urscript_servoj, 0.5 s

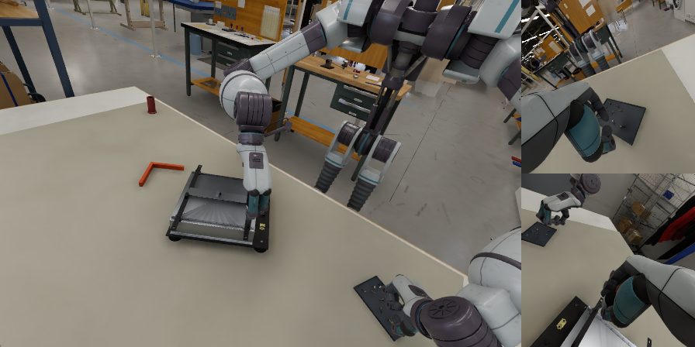R joints 52 37 -53 101 55 -67 3, 671 -84 180, -4 -4 -100, 70 71 -6, 19, tips 18 35 152, 34 72 154, 9 77 154. L joints 74 42 -95 65 113 -91 -135, 601 329 55, -5 -2 -100, 89 44 -5, 2, tips 24 -42 133, 27 -75 135, 9 -54 93. Torso joints 565. Base. Camera 1074 167 652, -68 -42 -60, -61 78 15
servoj([0.9067, 0.6519, -0.9192, 1.7565, 0.9539, -1.1651, 0.0467]) # right
rq_move(215) # right
set_thumb([0.018, 0.035, 0.152]) # right
set_index([0.034, 0.072, 0.154]) # right
set_middle([0.009, 0.077, 0.154]) # right
servoj([1.2981, 0.7366, -1.6531, 1.1419, 1.9646, -1.5967, -2.3479]) # left
rq_move(251) # left
set_thumb([0.024, -0.042, 0.133]) # left
set_index([0.027, -0.075, 0.135]) # left
set_middle([0.009, -0.054, 0.093]) # left
set_torso([0.565])
set_base([0.000, 0.000, 0.0000])

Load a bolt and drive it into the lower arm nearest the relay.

servoj([0.9049, 0.6517, -0.9202, 1.7542, 0.9482, -1.1629, 0.0486]) # right
rq_move(247) # right
set_thumb([0.029, 0.059, 0.145]) # right
set_index([0.031, 0.059, 0.149]) # right
set_middle([0.008, 0.068, 0.150]) # right
servoj([1.2988, 0.7360, -1.6529, 1.1410, 1.9648, -1.5974, -2.3481]) # left
rq_move(250) # left
set_index([0.026, -0.075, 0.135]) # left
set_base([0.000, 0.000, -0.0001])
